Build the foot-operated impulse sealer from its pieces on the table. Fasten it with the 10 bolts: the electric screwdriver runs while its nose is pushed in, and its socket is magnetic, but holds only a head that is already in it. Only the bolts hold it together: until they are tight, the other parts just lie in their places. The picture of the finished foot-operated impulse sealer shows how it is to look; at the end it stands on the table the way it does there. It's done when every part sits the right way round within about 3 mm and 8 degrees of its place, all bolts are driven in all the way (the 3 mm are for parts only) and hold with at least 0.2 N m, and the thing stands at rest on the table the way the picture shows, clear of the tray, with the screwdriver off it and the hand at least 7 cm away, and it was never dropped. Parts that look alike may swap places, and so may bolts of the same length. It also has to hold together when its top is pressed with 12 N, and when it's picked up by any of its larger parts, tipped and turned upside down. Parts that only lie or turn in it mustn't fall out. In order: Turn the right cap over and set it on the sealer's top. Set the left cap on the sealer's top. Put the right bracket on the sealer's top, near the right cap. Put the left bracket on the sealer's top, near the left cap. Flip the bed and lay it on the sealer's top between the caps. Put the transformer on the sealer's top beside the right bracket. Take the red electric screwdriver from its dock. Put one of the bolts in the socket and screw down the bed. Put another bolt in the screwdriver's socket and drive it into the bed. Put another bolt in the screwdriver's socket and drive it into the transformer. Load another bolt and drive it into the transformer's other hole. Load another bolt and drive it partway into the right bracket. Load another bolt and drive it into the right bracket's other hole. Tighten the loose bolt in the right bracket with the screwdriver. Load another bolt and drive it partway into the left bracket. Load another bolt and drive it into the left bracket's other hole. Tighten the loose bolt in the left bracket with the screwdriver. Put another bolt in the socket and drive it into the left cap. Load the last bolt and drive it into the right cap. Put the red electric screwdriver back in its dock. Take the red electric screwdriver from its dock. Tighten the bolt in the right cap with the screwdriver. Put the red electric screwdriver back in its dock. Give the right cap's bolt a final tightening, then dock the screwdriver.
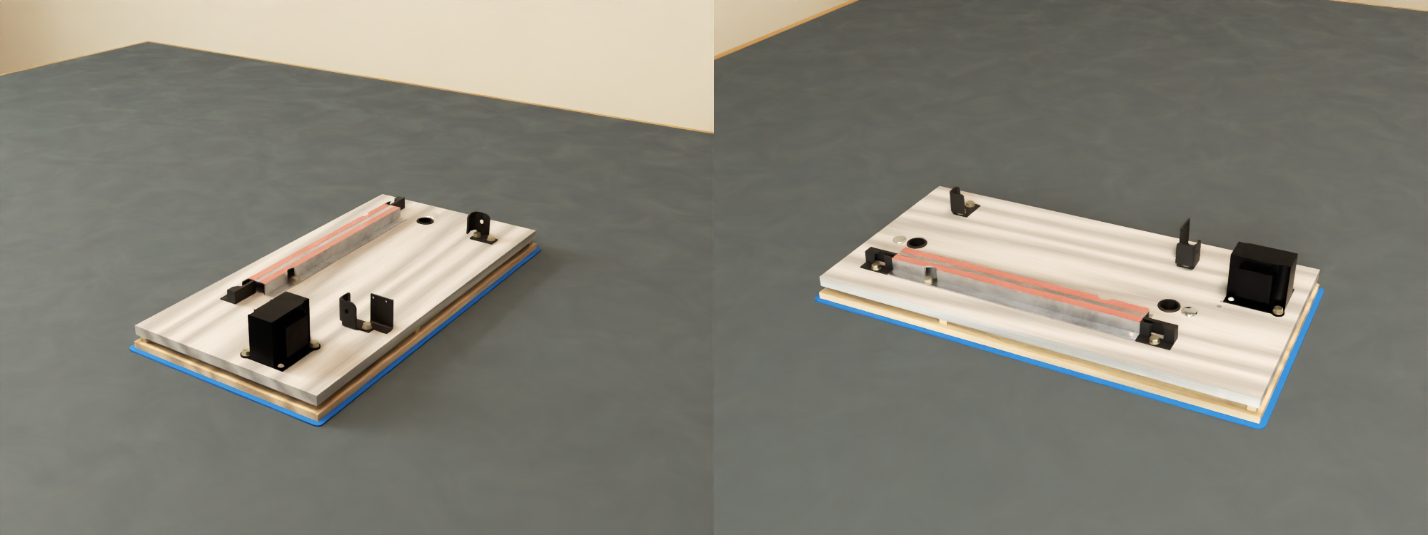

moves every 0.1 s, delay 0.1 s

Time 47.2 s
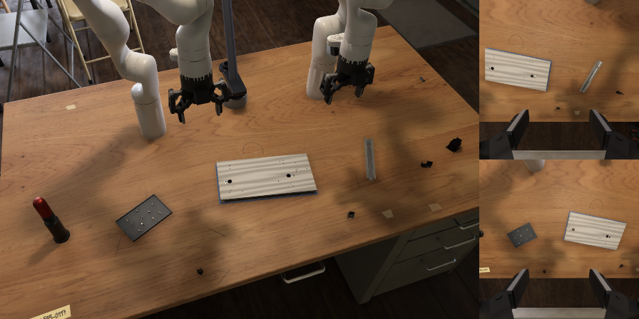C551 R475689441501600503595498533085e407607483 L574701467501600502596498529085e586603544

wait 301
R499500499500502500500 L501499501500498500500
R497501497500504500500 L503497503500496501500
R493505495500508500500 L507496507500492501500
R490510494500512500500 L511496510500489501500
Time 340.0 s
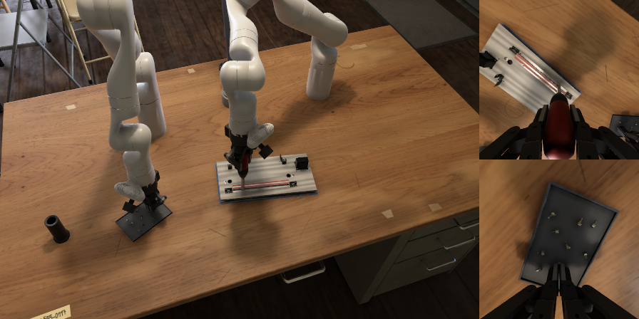C551 R429774429497600498409498541002e428619455 L498739443501600497432499427033e505644521

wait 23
R500499500
R500497500500499500500 L500500500
R501493499501497499500
R502489499502495499500 L501500500
R503487499503492498500 L501500500
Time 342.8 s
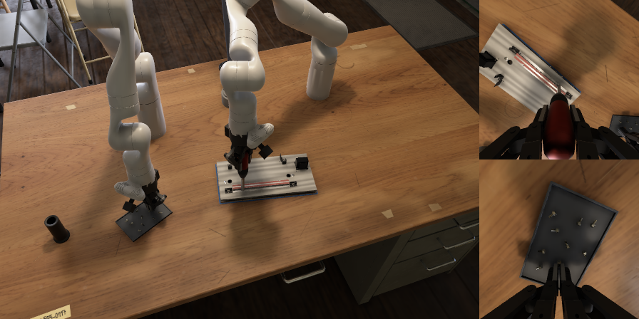C551 R429773429498600499408498539002e427619456 L498739443501600497432499427033e505644521

R503487500505489497500 L500501501
R505487500506486496500
R508487499506484495500
R510490500506483494500 L500501500
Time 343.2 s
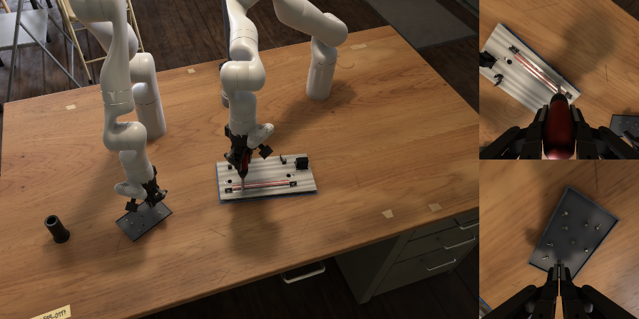C551 R431767429501600505403500524002e423617459 L498739443501600497432498427033e505644521

R510491500506482494500
R511493500506483493500e482506491 L501502500
R512493500505483492500 L501504500
R512494501505484491500 L500505500
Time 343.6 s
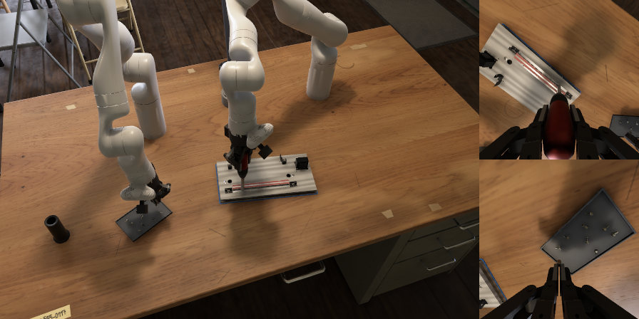C551 R435763428507599514400508498002e417618457 L498739443501600497432499427033e505644521

R513493500505484491500 L500506500
R514494499504484490500
R515496500504484489500 L500506500
R514496500503485489500
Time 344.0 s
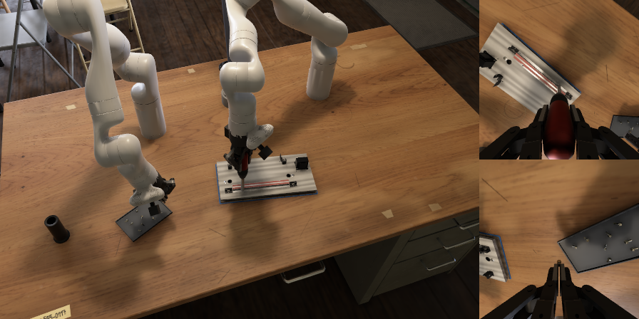C551 R441760428516596522406521475002e410621453 L498740443501600497432499427033e505644520

R513496500503485489500 L501506500
R514496500502485488500
R514498501502485488500
R515498501501486487500 L500505501
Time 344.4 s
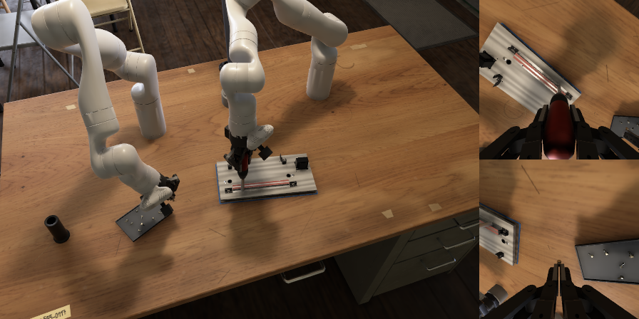C551 R447758428525592531419537455002e404626448 L498740442501600497432499427033e505644520

R514498502501486487500
R514497502501487486500
R515497501500487486500 L500505500
R514498501499487486500
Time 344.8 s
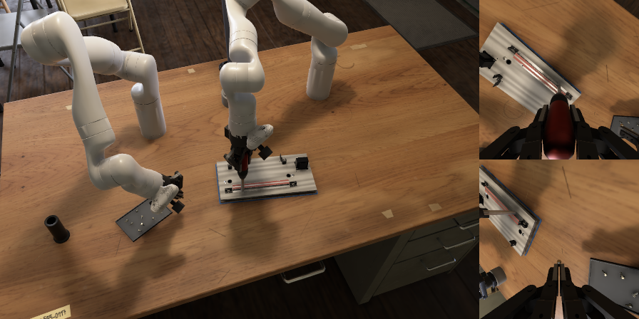C551 R454757428535586537438551440002e398632443 L498740443501600497432499427033e505644521

R515498501499488485500 L500506500
R515499501499488485500
R515500501498489485500
R515500501497489485500
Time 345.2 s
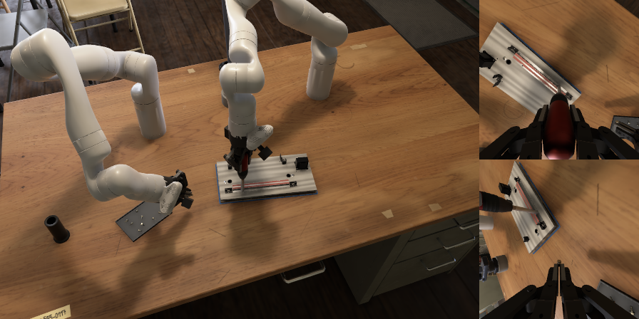C551 R460756429545578543463560429002e391640438 L498741442501600497432499427033e505645520

R515500502497490484500
R515499502497490484500 L500505500
R514500502496491484500
R514500502495491484500
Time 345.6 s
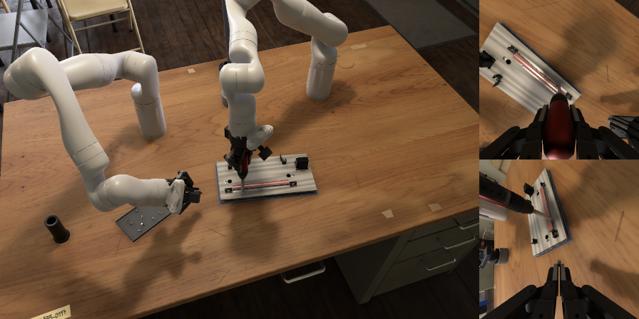C551 R467756429554569547489562422002e384649434 L498741442501600497432499427033e505645520

R514501502495491484500 L501505500
R515500502495492483500
R515500502495493483500 L501505500
R514500502494493483500
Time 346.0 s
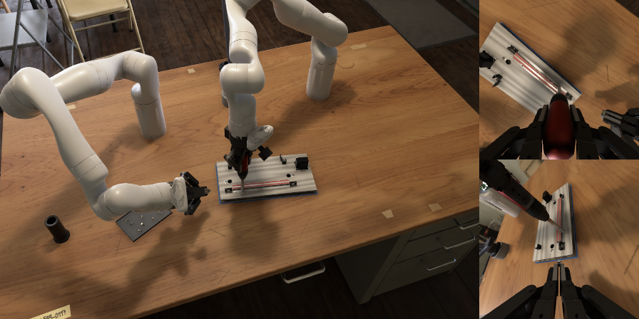C551 R474756430563559550514555418002e378660430 L498741442501600497432499427033e505645520

R514499503493493483500 L501506500
R514500502493495483500
R514500503493495484500
R514501504493495484500
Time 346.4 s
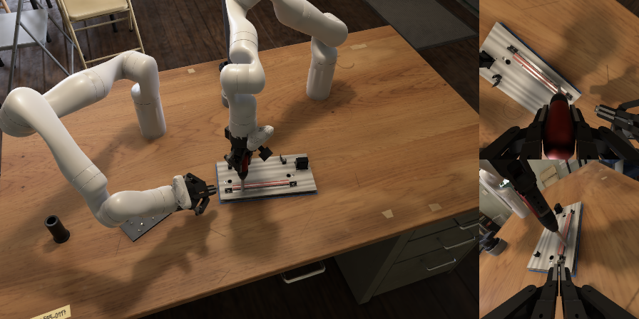C551 R480755431571548551534540415002e371673428 L498741442501600497432499427033e505645520

R515500504492496483500 L500506500
R515501505492496483500
R514500505491497483500
R512500504492498485500
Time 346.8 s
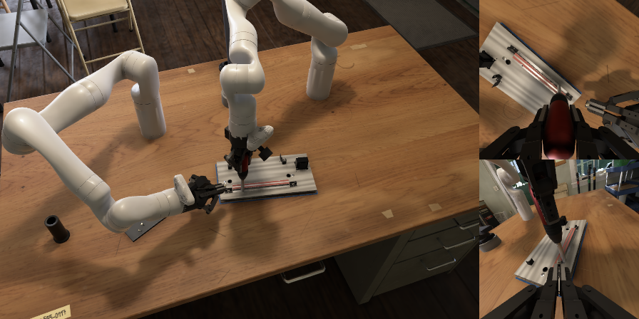C551 R487755432578536552548519414002e366687427 L498741442501600497432499427033e505645520

R511501504493498487500
R508501504495498490500
R505500502497499494500
R503500500498500497500
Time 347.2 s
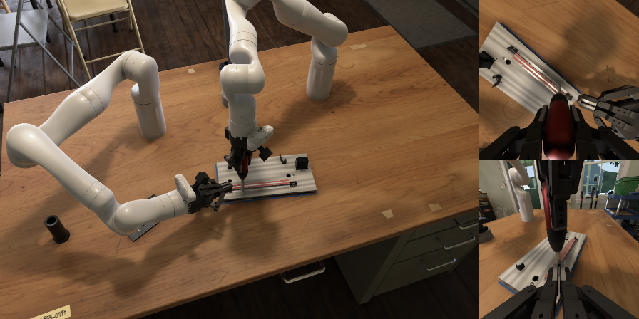C551 R491755434582526551553500415002e363700427 L498741442501600497432499427033e505645520

hold
R500500501
hold
hold
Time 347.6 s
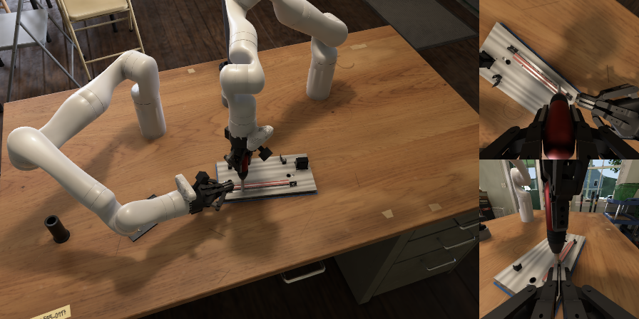C551 R492755434583524551553497415002e363702427 L498741442501600497432499427033e505645520

hold
hold
hold
hold
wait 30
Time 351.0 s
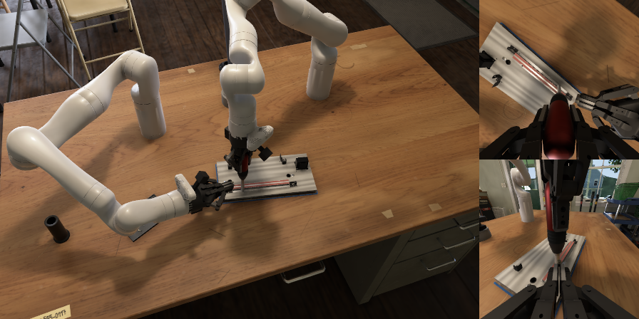C551 R492755434583524551553497415002e363702427 L498741442501600497432499427033e505645520

hold
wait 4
L500505500
L500504500
L500502500
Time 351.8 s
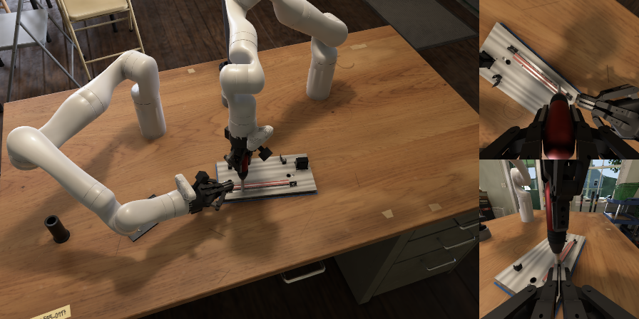C551 R492755434583524551553497415002e363702427 L498741442501600497432499427033e505645520

L500499501
L500495501
L500488501500501499500
L500479501500502499500
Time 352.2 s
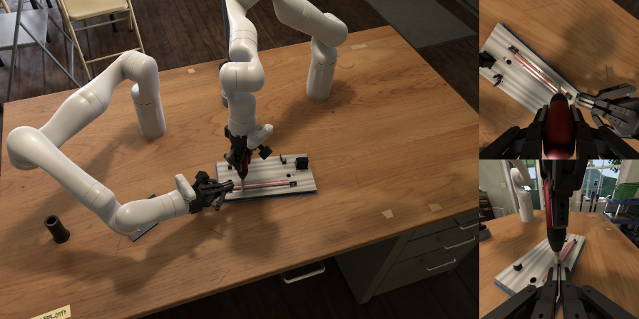C551 R492755434583524551553497415002e363702427 L498740443501600497432499427033e505644521

L503466502500504499500e508489504
L505463504499506501500
R501500500 L508459506500508501500
R503500501 L512459508500510500500
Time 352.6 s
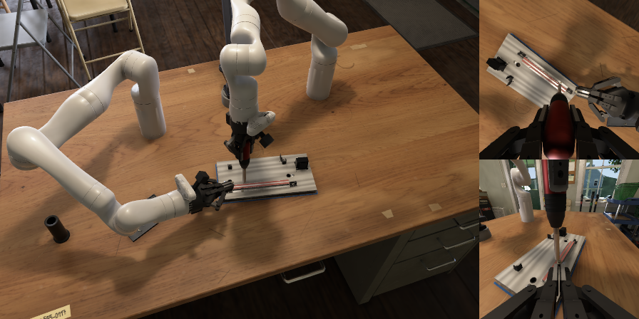C551 R492755434583524551553497415002e363702427 L500727444502600496427499432032e508639523

R508500505 L517466511500510500500e514480511
R515500510 L518476513500509500500
R523500515 L517489513501508499500
R528500519 L513496510500506500500
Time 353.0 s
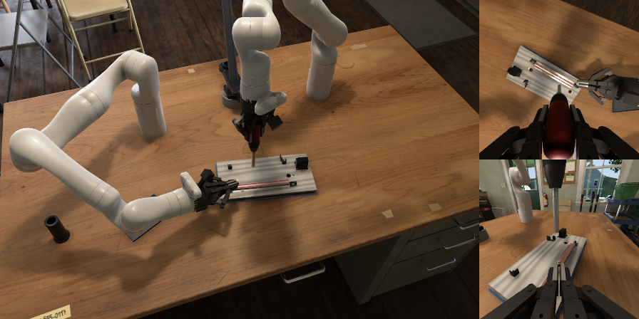C551 R497755437583524551553497415002e365702426 L507714449501600496418499443032e515631528

R529500519 L510501506500504500500
R527500518 L506500503500502500500
R522500514
R517499511
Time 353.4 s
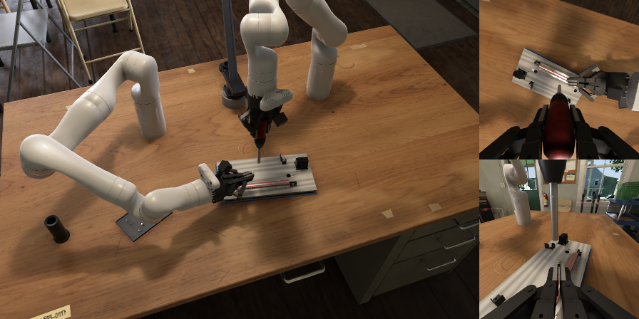C551 R509756445582524551553497415002e372703422 L511714452501600496415499447032e517627530

R511499507 L500500500
R506500505
R502501502
hold
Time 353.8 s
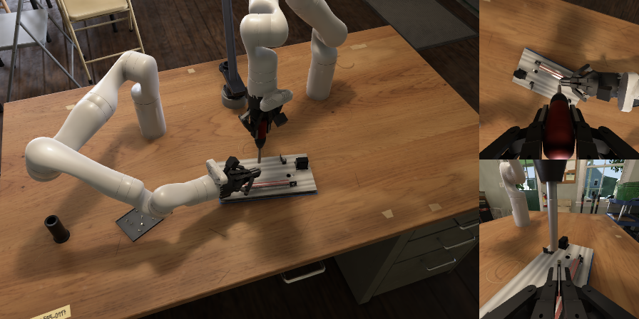C551 R513755447583524551553497415002e375704420 L511715452501600496415499447032e517627530

hold
R500500500
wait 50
L500500500
L501502498
L502506497
L503508496
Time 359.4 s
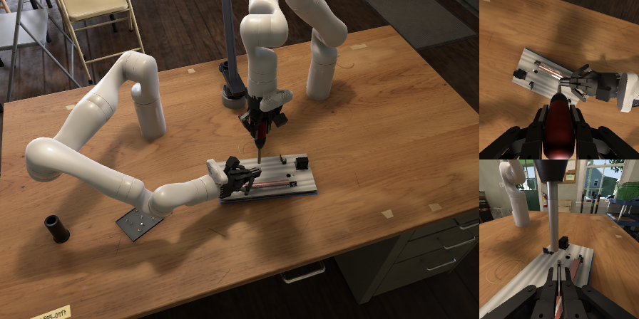C551 R513755448583524551553497415002e376704420 L511715452501600496415499447032e517627530

L502508497
L501506498
hold
L500501500
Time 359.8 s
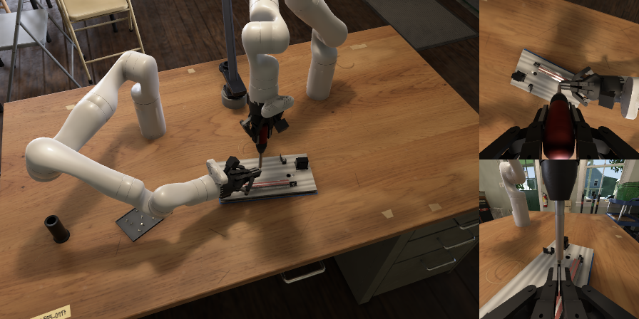C551 R513755448583524551553497415002e376704420 L512719450501600497415499447032e517629529

hold
L501500500
L501500501
L500500501
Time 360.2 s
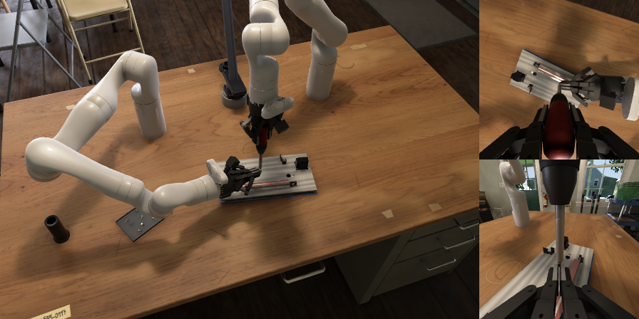C551 R513755448583524551553497415002e376704420 L512719450501600497415499447032e517629529

L498499501
L498499499
L499500498
L501500498
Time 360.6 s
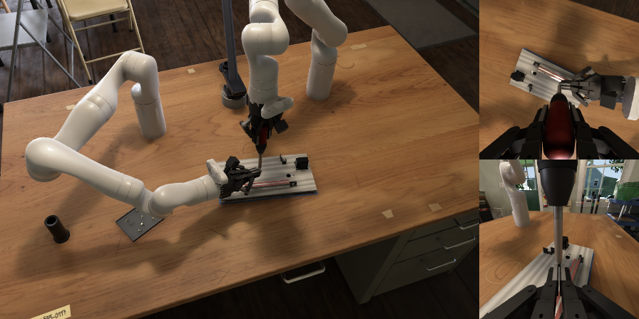C551 R513755448583524551553497415002e376704420 L511719451501600496415499447032e516629529

hold
L501499500
L501499501500499500500
L500500501500494500500
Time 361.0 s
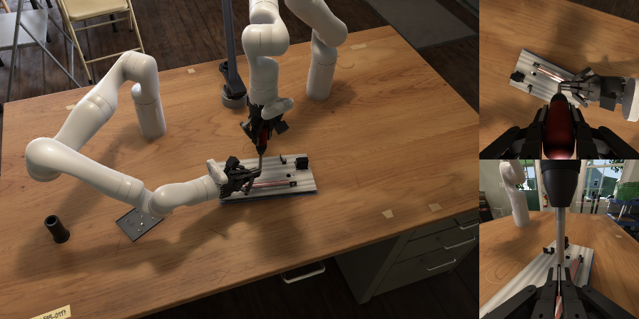C551 R513755448583524551553497415002e376704420 L512720450501600497415499447032e516629528

L499500501500489500500
L499500500500485500500
R500499500 L500500500500482500500e492507499
L500500500500481500500
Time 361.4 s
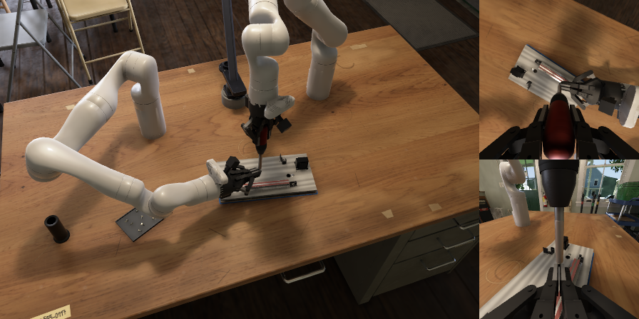C551 R513756448583525551553497415002e376704420 L512720450501600496424499435032e515630529

L500500500500481500500
L500500500500481500500
L500500500500481500500
L500500500500481500500
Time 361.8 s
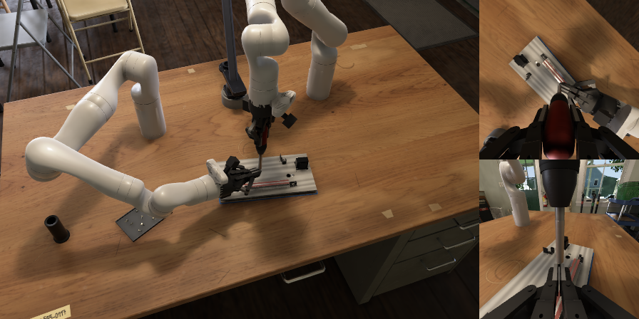C551 R513755448583525550553497415002e376704420 L512720449502600497446499416032e512632529

L499500500500482500500
L500500499500481500500e492508497
L500500500500481500500
L500500501500481500500
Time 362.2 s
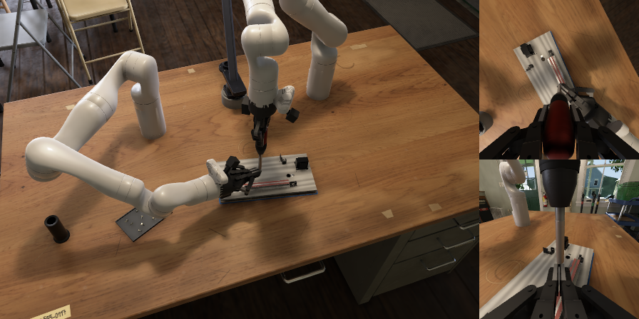C551 R513755448583525550553497415002e376704420 L512720448503600497471498404032e510635528

L500500500500481500500
L500501500501481500500
L500501500501481500500
L500501500500481500500
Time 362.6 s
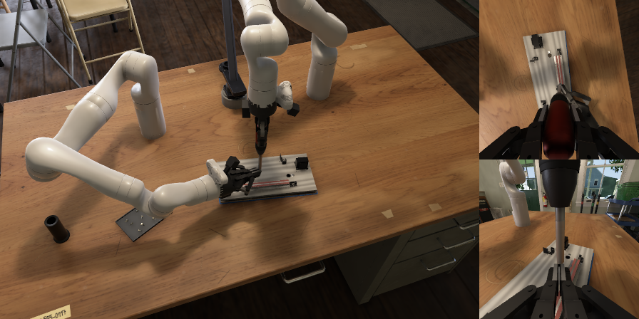C551 R513755448583525550553497415002e376704420 L512720447504600498500498400032e508637528

L500500500500481500500e493508498
L500500500500481500500
L500500500500485500500
L500500500500496500500
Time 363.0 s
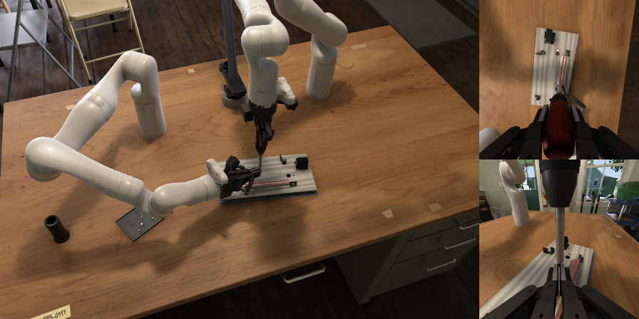C551 R513755448583525550553497415002e376704420 L513720447504600500529498404032e505640527

L500500500500504500500
hold
L500500500500502500500
hold
